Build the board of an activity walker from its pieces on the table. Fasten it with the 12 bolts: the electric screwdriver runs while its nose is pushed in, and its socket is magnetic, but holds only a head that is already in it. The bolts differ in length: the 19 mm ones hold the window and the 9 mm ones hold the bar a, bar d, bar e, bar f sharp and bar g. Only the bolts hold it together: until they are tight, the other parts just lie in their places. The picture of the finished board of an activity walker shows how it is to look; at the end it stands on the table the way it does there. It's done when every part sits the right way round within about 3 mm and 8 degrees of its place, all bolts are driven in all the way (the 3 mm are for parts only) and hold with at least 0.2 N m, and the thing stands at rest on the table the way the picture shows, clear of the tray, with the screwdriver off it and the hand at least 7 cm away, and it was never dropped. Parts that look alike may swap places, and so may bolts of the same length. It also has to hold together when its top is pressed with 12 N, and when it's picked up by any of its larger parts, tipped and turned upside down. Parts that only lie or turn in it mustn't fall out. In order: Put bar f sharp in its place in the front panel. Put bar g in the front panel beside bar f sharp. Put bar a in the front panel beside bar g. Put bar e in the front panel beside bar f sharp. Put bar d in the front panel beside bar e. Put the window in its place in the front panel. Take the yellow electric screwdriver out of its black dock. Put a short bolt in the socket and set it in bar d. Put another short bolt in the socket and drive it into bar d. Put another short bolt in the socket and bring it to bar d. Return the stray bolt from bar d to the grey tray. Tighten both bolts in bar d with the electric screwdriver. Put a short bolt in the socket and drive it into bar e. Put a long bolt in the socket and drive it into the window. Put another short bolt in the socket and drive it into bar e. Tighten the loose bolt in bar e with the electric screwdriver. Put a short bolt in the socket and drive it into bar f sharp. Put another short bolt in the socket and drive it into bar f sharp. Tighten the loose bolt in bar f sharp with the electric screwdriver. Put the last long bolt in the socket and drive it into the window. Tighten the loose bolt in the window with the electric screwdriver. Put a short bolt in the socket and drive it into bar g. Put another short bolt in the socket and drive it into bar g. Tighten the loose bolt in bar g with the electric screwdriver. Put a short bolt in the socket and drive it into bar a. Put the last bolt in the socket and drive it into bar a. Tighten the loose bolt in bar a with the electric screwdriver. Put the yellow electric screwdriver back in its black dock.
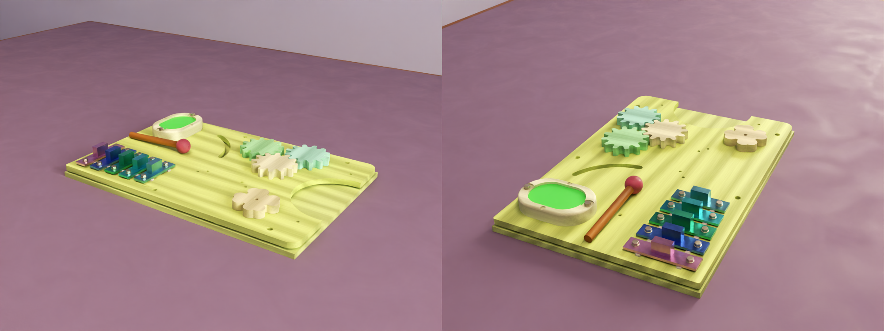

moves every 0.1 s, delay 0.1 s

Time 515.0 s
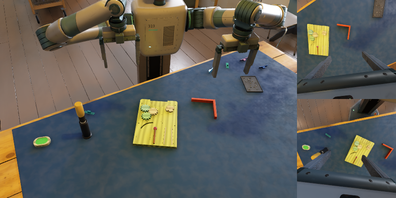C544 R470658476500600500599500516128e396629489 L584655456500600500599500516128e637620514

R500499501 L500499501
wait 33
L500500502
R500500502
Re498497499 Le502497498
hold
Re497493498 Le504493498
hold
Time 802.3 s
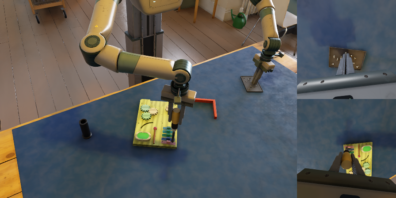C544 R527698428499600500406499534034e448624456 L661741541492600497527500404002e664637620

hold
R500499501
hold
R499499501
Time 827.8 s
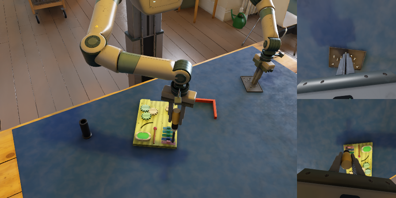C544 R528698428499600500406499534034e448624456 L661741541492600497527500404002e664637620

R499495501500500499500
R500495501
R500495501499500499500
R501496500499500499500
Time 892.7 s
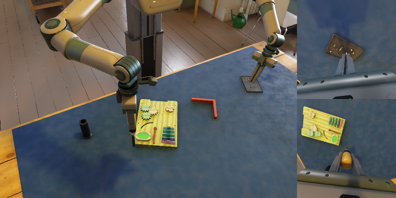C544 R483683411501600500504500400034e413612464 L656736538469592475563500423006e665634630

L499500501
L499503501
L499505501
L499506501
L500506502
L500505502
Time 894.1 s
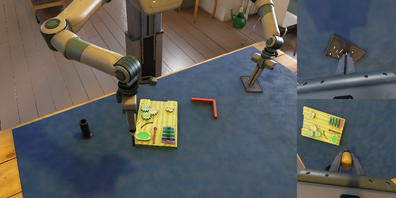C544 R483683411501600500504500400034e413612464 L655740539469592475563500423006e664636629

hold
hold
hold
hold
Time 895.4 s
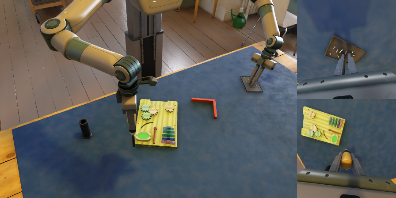C544 R483683411501600500504500400034e413612464 L655740539469592475563500422012e664636629

hold
hold
hold
hold
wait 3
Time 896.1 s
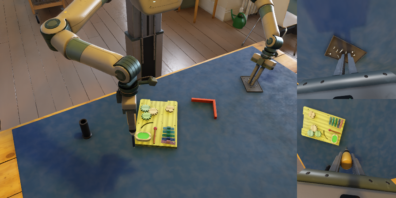C544 R483683411501600500504500400034e413612464 L655740539469592475563500422012e664636629

hold
hold
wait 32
L500497500
L500492500500501500500
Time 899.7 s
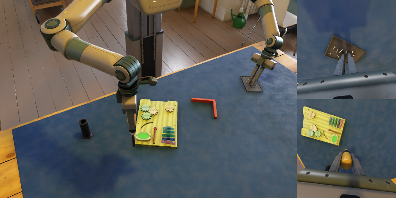C544 R483683411501600500504500400034e413612464 L655740539469592475563500422012e664636629

R501498502 L500486500500504499500
R506499504 L500483499501512498500
R514501509 L500482497501521497500
R525505515 L500484494502529496500
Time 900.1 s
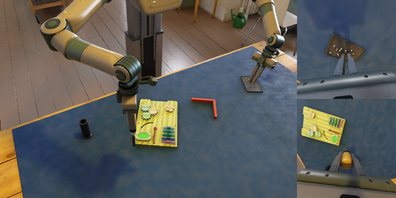C544 R483683412501600500504500400034e414612464 L655737538469592476559499420012e665634629

R537508522 L501487493502535496497
R548510529 L500490493501537497507
R555510535 L501492493501538498500
R556511536 L500493494501538500500
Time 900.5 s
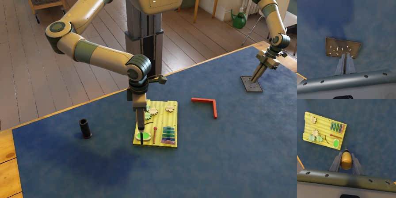C544 R493685417501600500504500400034e419615462 L656732536467594489528499404008e665635621

R552512534 L501496494501537501500
R543516527 L501502494501534502500
R533518520 L501509495501528502500
R520517511 L500514497501518501500
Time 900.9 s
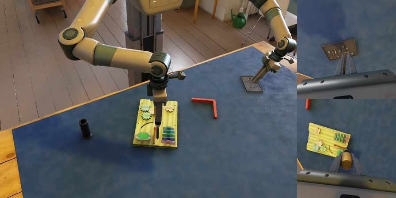C544 R511690428501600500504500400034e430619459 L656731534465593504487500401009e664637610

R509513506 L499514499500510500500
R502508503 L499509501
R499504501
L499501501
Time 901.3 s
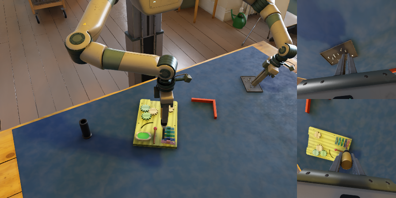C544 R516695430501600500504500400034e434623458 L656736533465593511471500404009e662640603

L499500501
hold
R500498501
hold
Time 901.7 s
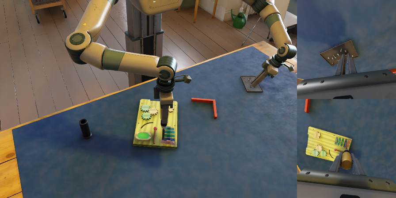C544 R516696430501600500504500400034e434623459 L656736533465593511471500404009e662641603

hold
hold
hold
hold
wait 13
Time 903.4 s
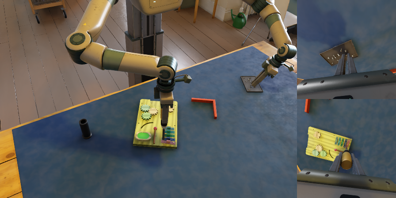C544 R516696430501600500504500400034e434623459 L656736533465593511471500404009e662640603

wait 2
L500501501
R499499501 L501504501500499499500
L500506501
R499500501 L500506501
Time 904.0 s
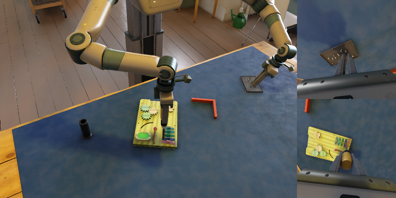C544 R516696430501600500504500400034e434623459 L656737533465593510471500404009e662641603

L500505501
L500504501
hold
R499499501 L499502500
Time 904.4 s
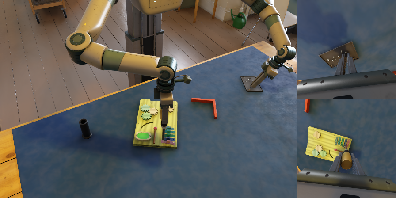C544 R516696430501600500504500400034e434623459 L657739533466593510471500404009e662642603

L499502500e500499494
hold
L499501501
L499502501
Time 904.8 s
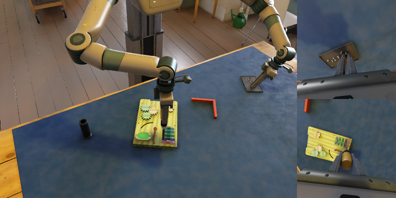C544 R516697430501600500504500400034e434623459 L657740533466593510471500404009e662641602

L499499501
hold
hold
hold
hold
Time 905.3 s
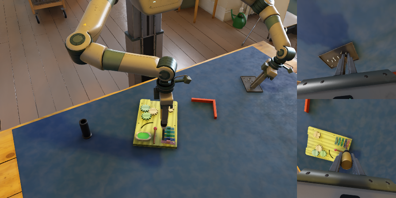C544 R516697430501600500504500400034e434623459 L657740533466593510471500404009e662641602

hold
L499499501500500500503
L499499501500500500503
L500499501500500500494
hold
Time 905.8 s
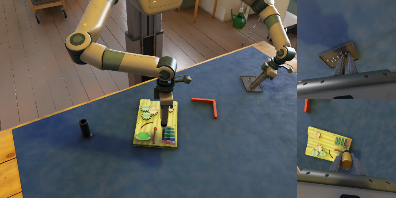C544 R516696430501600500504500400034e434623459 L656740533466593510471500404002e662641602

L499499501500500500495
L499499501
hold
hold
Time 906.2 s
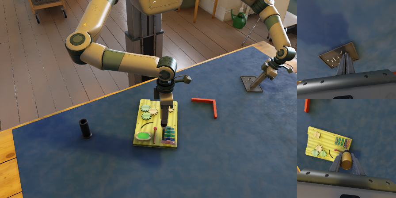C544 R516696430501600500504500400034e434623459 L657740533466593510471500404002e662641602

hold
hold
hold
hold
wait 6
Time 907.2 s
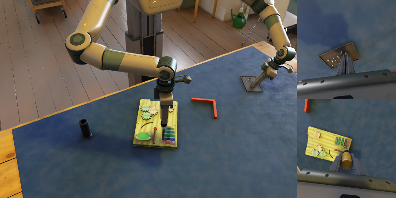C544 R516697430501600500504500400034e434623459 L657740533466593510471500404002e662641602

hold
hold
hold
hold
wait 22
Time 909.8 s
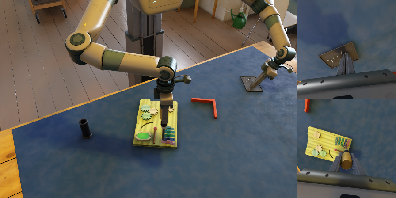C544 R516696430501600500504500400034e434623459 L657740533466593510471500404002e662641602

hold
hold
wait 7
R499499500
R499500500
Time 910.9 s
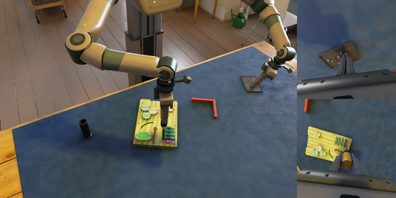C544 R516696430501600500504500400034e434623459 L657740533466593510471500404002e662641602

R499501500
R499501501
R499501501
R499501501
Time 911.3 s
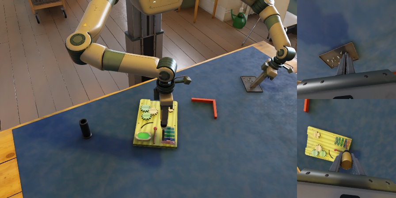C544 R516697430501600500504500400034e434624459 L657740533466593510471500404002e662641602

R500501501
hold
hold
hold
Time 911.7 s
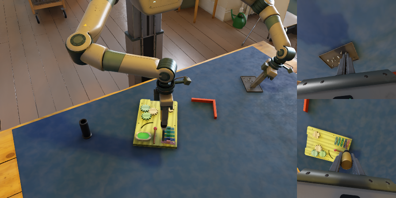C544 R516698430501600500504500400034e434624459 L657740533466593510471500404002e662641602

R499499501
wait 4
R498499502
R498499501
hold
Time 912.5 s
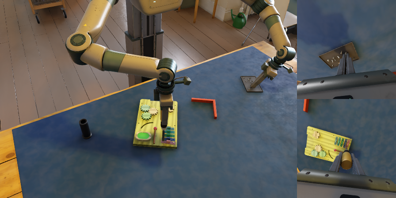C544 R516698430501600500504500400034e434624459 L657740533466593510471500404002e662641602

R500499500
R500499501
R499498501
hold
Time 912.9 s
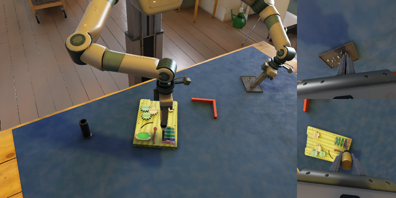C544 R516698430501600500504500400034e434624459 L657740533466593510471500404002e662641602

hold
R499499501
hold
hold
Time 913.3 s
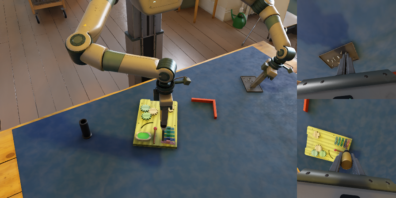C544 R515698430501600500504500400034e434624459 L657740533466593511471500404002e662641602

hold
hold
hold
hold
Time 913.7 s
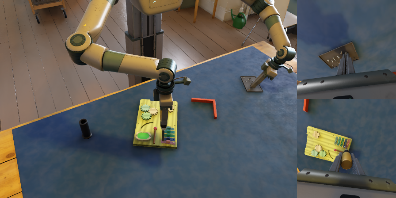C544 R515698430501600500504500400034e434624459 L657740533466593510471500404002e662641602

hold
hold
hold
hold
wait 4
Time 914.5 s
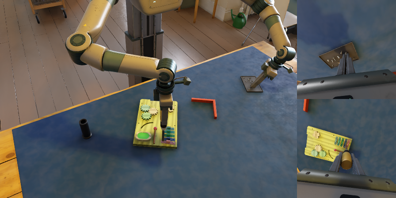C544 R515698430501600500504500400034e434624459 L657740533466593510471500404002e662641602

hold
hold
hold
hold
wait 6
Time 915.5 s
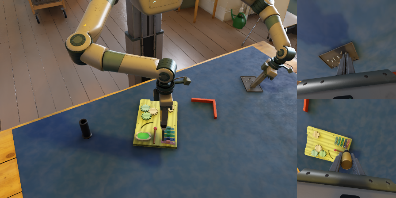C544 R515698430501600500504500400034e434624459 L657740533466593510471500404002e662641602

hold
hold
hold
hold
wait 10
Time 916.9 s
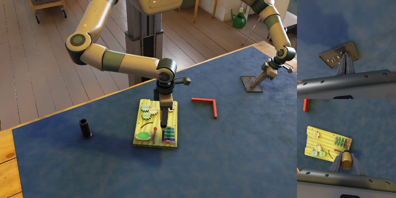C544 R515698430501600500504500400034e434624459 L657740533466593510471500404002e662641602

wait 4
R500499501
hold
R499499501
hold
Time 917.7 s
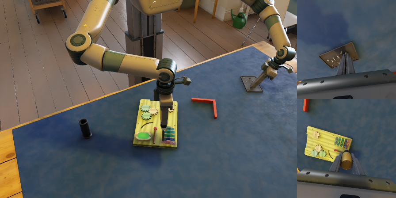C544 R516699430501600500504500400034e434624459 L657740533466593510471500404002e662641602

hold
hold
R500499501
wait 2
R499499501
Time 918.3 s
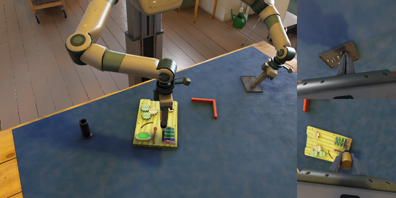C544 R516699430501600500504500400034e434624459 L657740533466593510471500404002e662641602

R499500501
hold
hold
R499498501
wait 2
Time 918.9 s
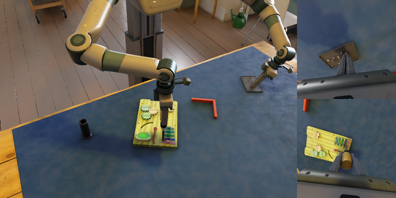C544 R516699430501600500504500400034e434624459 L657740533466593510471500404002e662641602

hold
hold
hold
hold
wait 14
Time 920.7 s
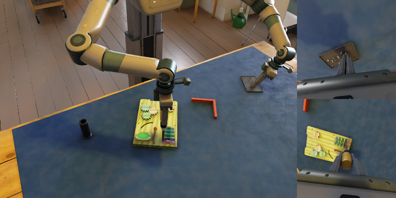C544 R516699430501600500504500400034e434624459 L657740533466593510471500404002e662641602

hold
hold
hold
hold
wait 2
